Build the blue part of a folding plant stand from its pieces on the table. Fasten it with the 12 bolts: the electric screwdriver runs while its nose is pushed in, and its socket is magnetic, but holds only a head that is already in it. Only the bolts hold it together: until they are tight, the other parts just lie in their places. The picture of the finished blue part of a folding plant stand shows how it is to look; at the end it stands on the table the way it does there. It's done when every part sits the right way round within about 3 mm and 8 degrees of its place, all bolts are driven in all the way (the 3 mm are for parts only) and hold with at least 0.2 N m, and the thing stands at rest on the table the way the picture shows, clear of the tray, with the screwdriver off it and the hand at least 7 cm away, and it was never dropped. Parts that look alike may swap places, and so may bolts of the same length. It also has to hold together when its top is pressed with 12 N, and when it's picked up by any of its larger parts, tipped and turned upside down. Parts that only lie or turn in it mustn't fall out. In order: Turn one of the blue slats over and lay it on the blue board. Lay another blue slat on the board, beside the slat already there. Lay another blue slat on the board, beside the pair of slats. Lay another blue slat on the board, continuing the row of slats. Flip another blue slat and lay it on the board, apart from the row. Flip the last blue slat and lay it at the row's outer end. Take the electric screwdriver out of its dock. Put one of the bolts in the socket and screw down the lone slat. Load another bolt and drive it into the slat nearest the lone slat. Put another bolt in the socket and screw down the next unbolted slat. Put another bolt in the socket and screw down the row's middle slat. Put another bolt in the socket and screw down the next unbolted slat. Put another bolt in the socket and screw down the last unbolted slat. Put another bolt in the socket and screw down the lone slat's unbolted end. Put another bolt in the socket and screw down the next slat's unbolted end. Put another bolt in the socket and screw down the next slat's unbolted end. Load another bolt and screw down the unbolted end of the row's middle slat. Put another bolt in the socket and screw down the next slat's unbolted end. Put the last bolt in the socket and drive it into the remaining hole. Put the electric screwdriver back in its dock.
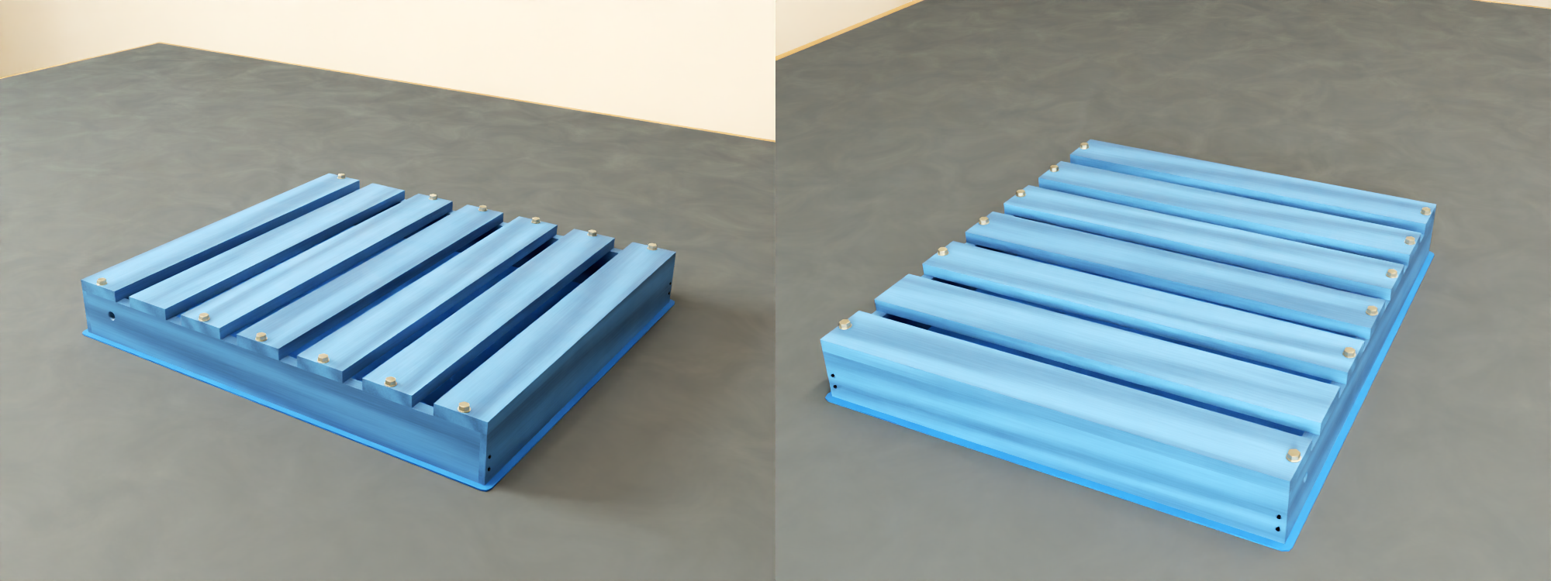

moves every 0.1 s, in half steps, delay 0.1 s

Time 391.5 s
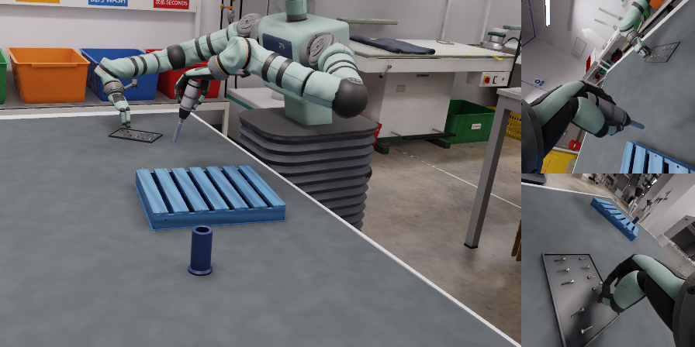C520 R406632695523597496531489406000t515534590i516545592m506536557e433586773 L461589621466594496585529456026t513482605i521444605m505444605e560570581

R514490482498528480500 L496508534494528520500t502474492
R514490482498528478500 L496508534494530520500
R512490482500528478500 L496508532494530520500
R514490480500528480500e500500502 L494508532494528520500
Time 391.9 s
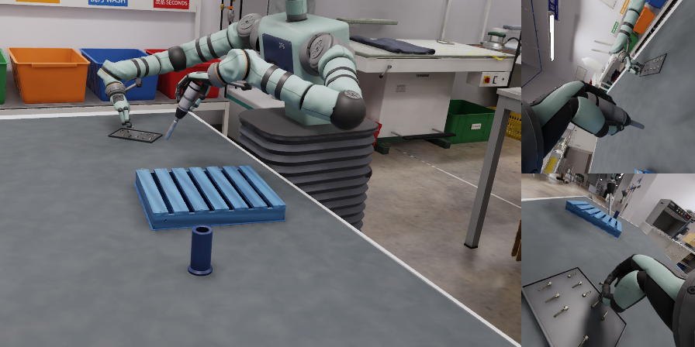C520 R409631691538592490508486401000t515534590i516545592m506536557e434587774 L459591629452588501567538437026t513482605i521444605m504444605e560578583

R514490480498528480500 L494510534494528520500
R514490482498526480500i500498499 L496510534494530520500
R514490482500526480500 L496508532494530520500
R514490482500528478500 L494508532494528520500
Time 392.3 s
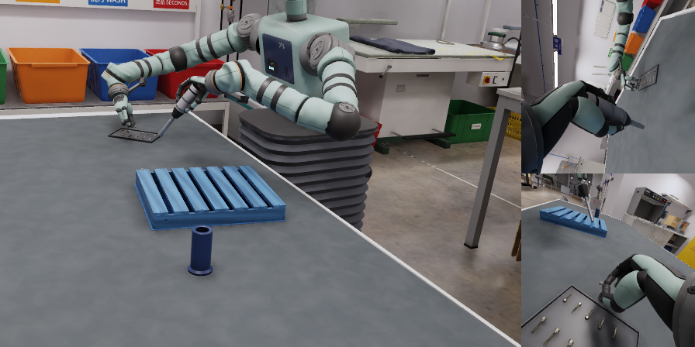C520 R412629686548585481485486402000t515534590i516545591m506536557e434587776 L457594636440579510545544422026t513482605i521444605m504444605e558585585

R516490482498528478500 L494508534492528520500
R516492482498528480500 L496508534492530520500
R516492482500528480500 L496508532494530520500
R514490482500528480500 L494510532494528520500i497513495
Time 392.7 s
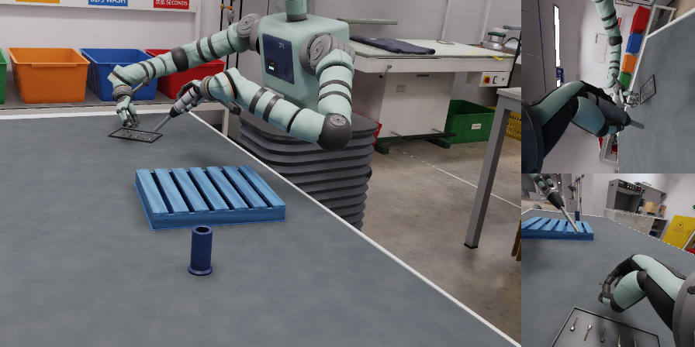C520 R416628681556577469462491408000t515534590i516545591m506536557e435588778 L455597643432570520520544413026t513482605i521444605m504444605e554594590

R514490484498524482500 L494510532492528522500
R512492486498520484500 L494508532494528522500t501474492
R510494490500516488500 L494506532494528520500
R506494496500510492500 L494508530492528520500
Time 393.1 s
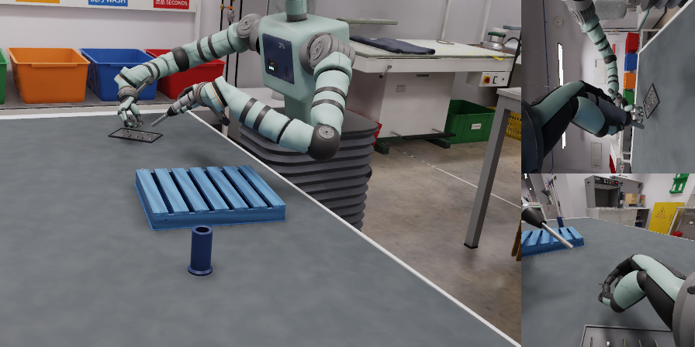C520 R418626678560569460447497415000t515534590i516545591m506536557e435587780 L453599651427560533493541409026t513482605i520444605m504444605e548602595

R504494498 L492510530492528520500
R504496500500502500500 L490510532494528518500
L486510530494522514500
L484512526496516510500
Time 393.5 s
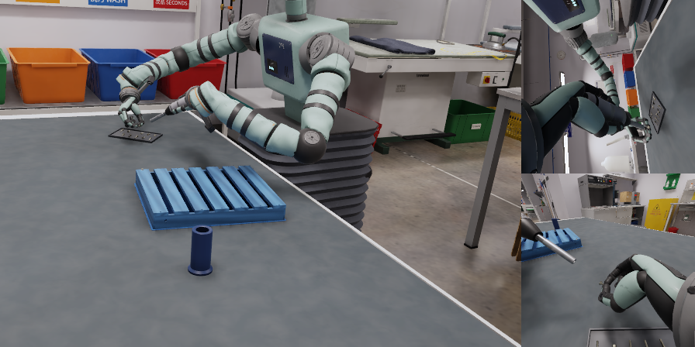C520 R419626677560568458445497417000t515534590i516545591m506536557e435587780 L450602658427552545469534411026t513482605i520444605m504444605e540605600

L482512522498508506500t501474492
L482512518498504504500
L486506514
L492502508
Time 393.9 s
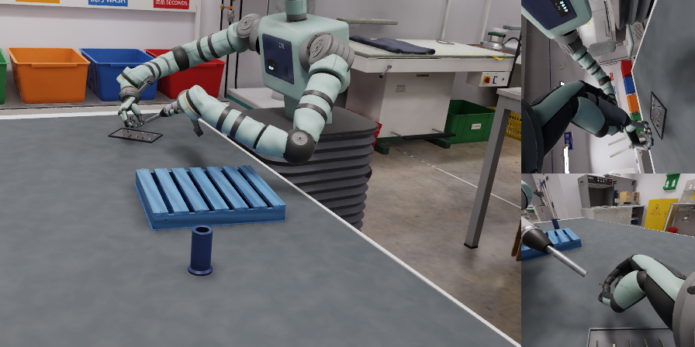C520 R419626677560568458445497417000t515534590i516545591m506536557e435587780 L446605662428550548464532412026t513482605i520444605m504444605e534607604

hold
L502498500
Lt500474492
hold
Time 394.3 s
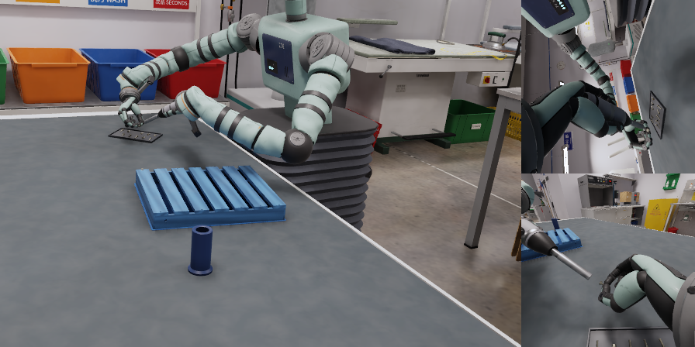C520 R419626677560568458445497417000t515534590i516545591m506536557e435587780 L445606662428550548464532412026t513482605i520444605m504444605e534607604

hold
hold
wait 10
L502496500498502502500
R504496498 L502498498496502502500
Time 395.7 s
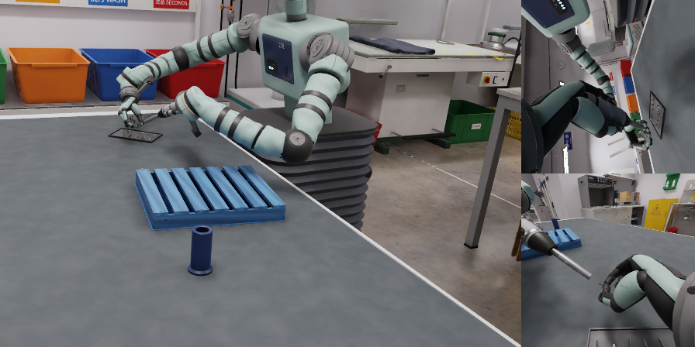C520 R419626677560568458445497417000t515534590i516545591m506536557e435587780 L445606662428550548464531412026t512482604i520444605m504444605e534607604

L502498498496502502500
R504494500 L502496498496502504500
R504494500 L502496500498502502500
L502496500
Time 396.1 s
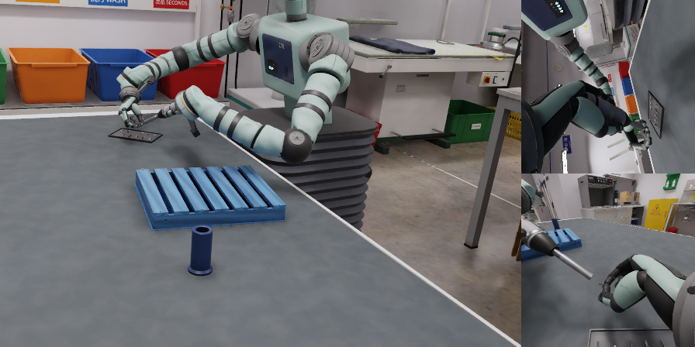C520 R419626677560568458445497417000t515534590i516545591m506536557e435587780 L445606662428550548461528412026t512482604i520444605m504444605e533607604

hold
Lm501511495
hold
hold
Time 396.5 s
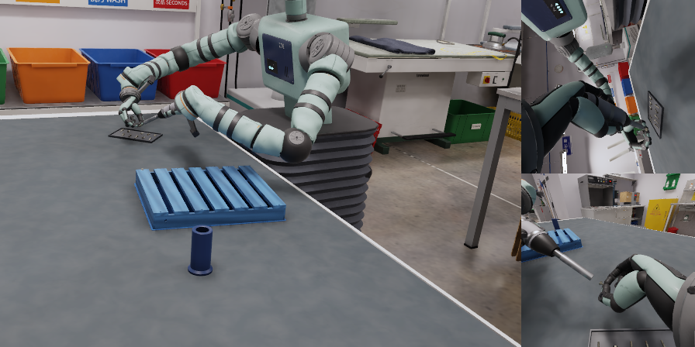C520 R419626677560568458445497417000t515534590i516545591m506536557e435587780 L445606661428550548461528412026t512482604i520444605m505444605e533607604

Lt502474492
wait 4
Lt503474492
hold
hold
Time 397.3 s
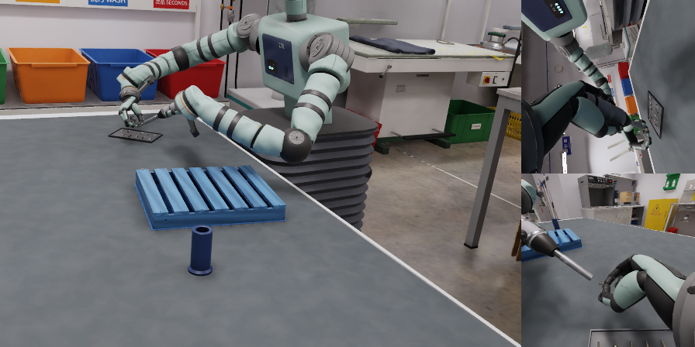C520 R419626677560568458445497417000t515534590i516545591m506536557e435587780 L445606661428550548461528412026t512482604i520444605m506444605e533607604

hold
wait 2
R506494500
R510490500504498502500
R512486498
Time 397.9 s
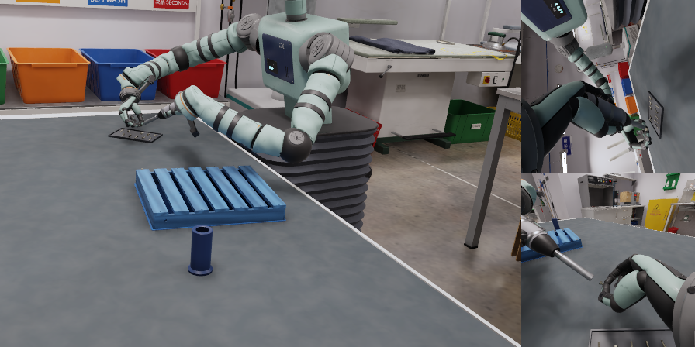C520 R420625677560569458445498417000t515534590i516545591m506536557e435586780 L445607661428550548461528412026t512482605i520444605m506444605e533607604

R512488498504498500500
R510488498
Lt503474492
R504496500 Li498513496
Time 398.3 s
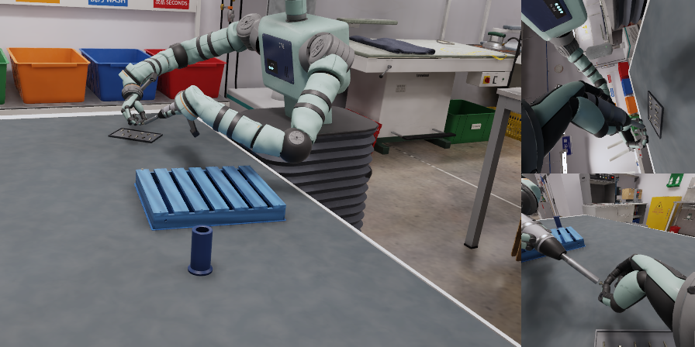C520 R421623676560570461446499416000t515534590i516545591m506536557e434584780 L445606661428550548461528412026t512482605i520444605m506444605e533607604

hold
hold
hold
hold
hold
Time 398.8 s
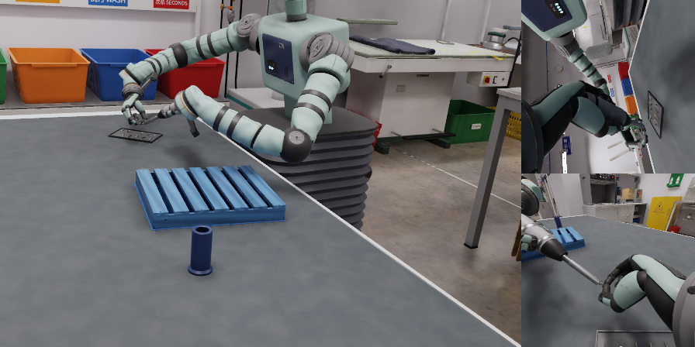C520 R421623676560570461446499416000t515534590i516545591m506536557e434584780 L445606661428550548461528412026t513482605i520444605m506444605e533607604

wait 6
R504498500i501497498
hold
hold
hold
hold
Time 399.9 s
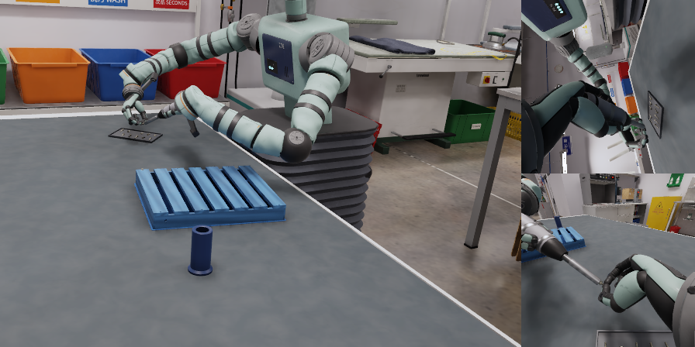C520 R422623676560570461446499416000t515534590i516545591m506536557e434584780 L445606661428550548461528412026t513482605i520444605m506444605e533607604

hold
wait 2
Lm499511496
hold
Lt502474492
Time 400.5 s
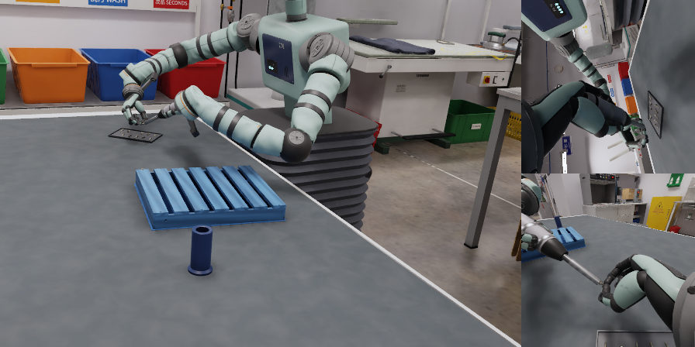C520 R422623676560570461446499416000t515534590i516545591m506536557e434584780 L445606661428550548461528412026t513482605i520444605m505444605e533607604

hold
R506496500
R508496498
R508496498
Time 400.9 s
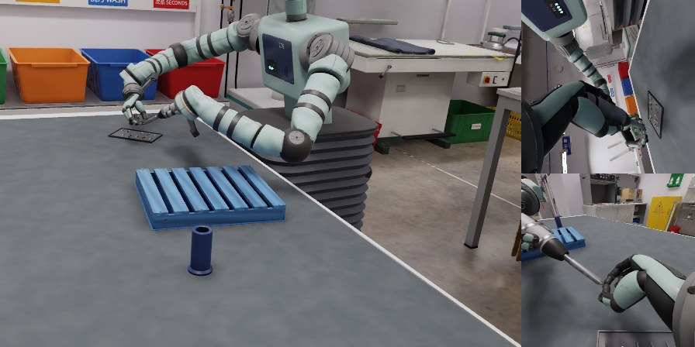C520 R422623676560570461446499416000t515534590i516545591m506536557e434584780 L445606661428550548461528412026t513482605i520444605m505444605e533607604

R506494498
R502496500 Lt501474492
R498500504i500498499
R494502506
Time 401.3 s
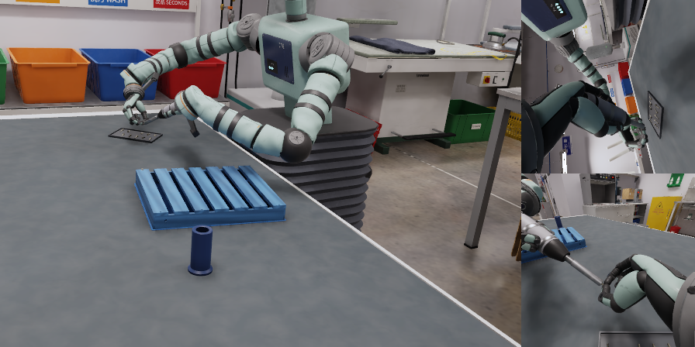C520 R422624676560570461446499416000t515534591i516545591m506536557e434584780 L445607661428550548461528412026t513482605i520444605m505444605e533607604

R492502508
R492502506
R494502506
R496504502
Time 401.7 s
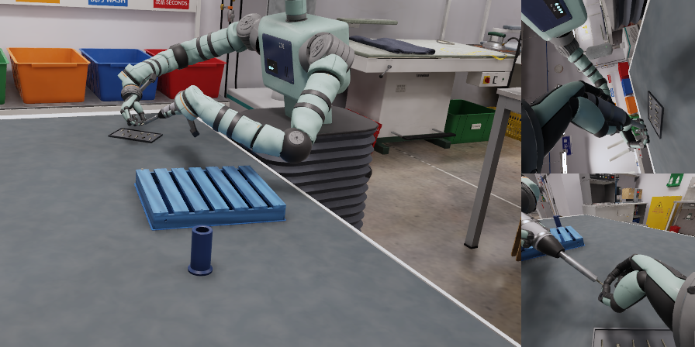C520 R420625677560570461446499416000t515535590i516544591m506536557e434585780 L445606661428550548461528412026t512482605i520444605m505444605e533607604

R498506498
R500504498
hold
hold
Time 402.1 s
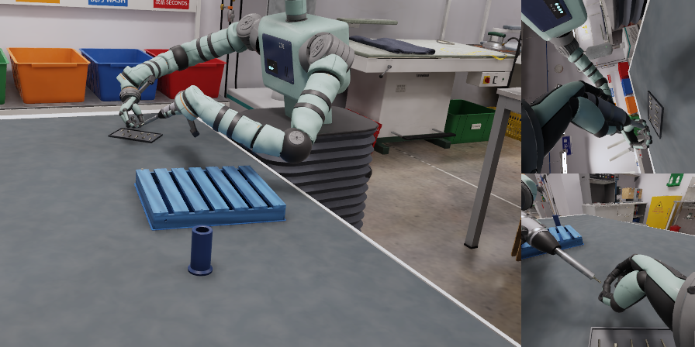C520 R419626677560570461446499416000t515535590i516544591m506536557e435586780 L445606661428550548461528412026t512482605i520444605m505444605e533607604

hold
hold
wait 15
L504494498
L508492496500498500500
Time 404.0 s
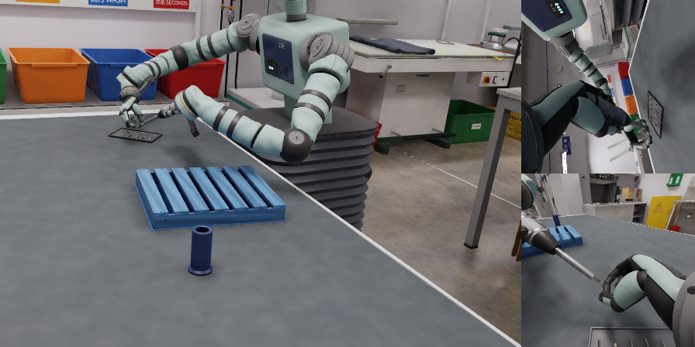C520 R419626677560570461446499416000t515535590i516544591m506536557e435586780 L445606661428550548461528412026t512482605i520444605m505444605e533606604

L510488490500494496500
L512486482500490492500
R502498500 L514486474502486486500t501474492
R500500500 L514484470504480482500
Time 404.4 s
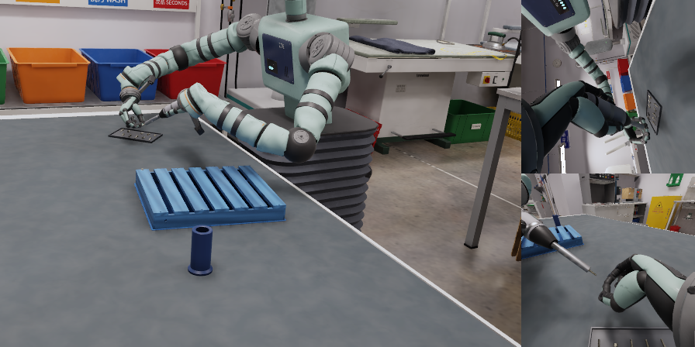C520 R419626677560570461446499416000t515535590i516544591m506536557e435586780 L447604657428555543470531410026t512482605i520444605m505444605e537604601

R502498494498502500500t499496501i499504501m500500501 L512484466504474480500
R506492484496504498500t498486502i498515502m500500502e496498488 L510484462502474478500
R518486466496508496500t498479501i497519501m500501503 L510482462502474476500
R528478448494510494500t498482500i498519499m500501503 L510482464504472478500
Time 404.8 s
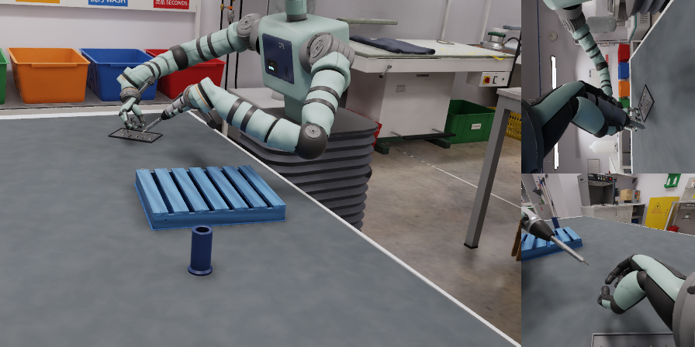C520 R421625673560568458443499418011t513523592i514556593m506536559e434586777 L449602649431566530495536407026t512482604i520444605m505444605e543598594

R538472434492510492500t499488500m500500503 L510484464504472478500
R543468426490512490500t499494499 L510484464502474478500
R547468424490514490500 L510482464502474478500
R547468424492514490500t501499499 L508482462504472476500
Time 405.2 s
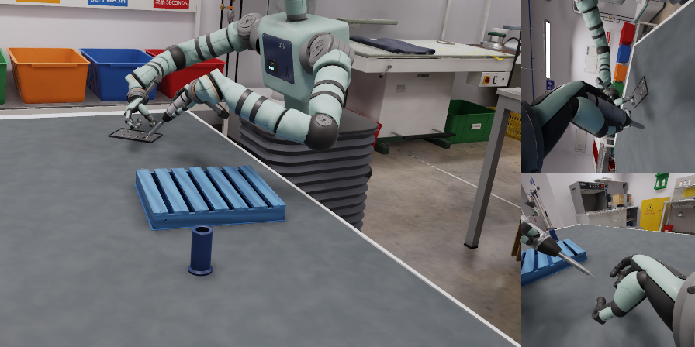C520 R430619656560560448436498423028t512511591i513568591m506536562e432585768 L451599640439577517521537410026t511482604i520444605m505444605e548590588

R547468424490512492500 L508482464504472476500m500512495
R545468426490512492500 L508484464502474478500
R545468426490514490500 L508484464502474478500
R543466426490514490500 L506482464502474478500t503474492
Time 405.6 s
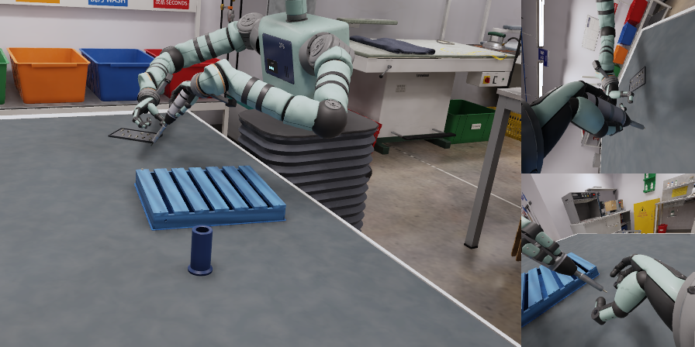C520 R439613639559552439429498429028t513511590i513568591m506536562e432587755 L453597631451587508546533418026t511482604i520444605m505444605e551580584

R543468426490514490500 L506484464502472476500
R543470426492514492500 L508484464502472476500
R538472434492512492500 L508484464502472478500
R534476444492512492500 L508482464504472478500
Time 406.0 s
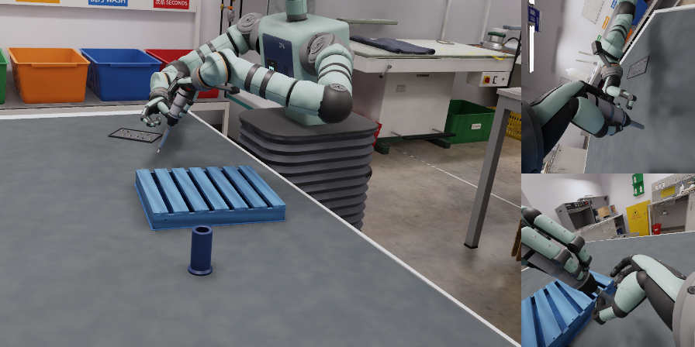C520 R448606622557544431423499436028t513511590i513568591m506536562e440596740 L455595622466594501568525431026t512482604i520444605m505444605e552570581

R526482460494510494500 L506482464504474476500
R516488478 L504482464502474476500
R506492492 L504482464502474478500
R502496500498502500500 L506482464502474478500
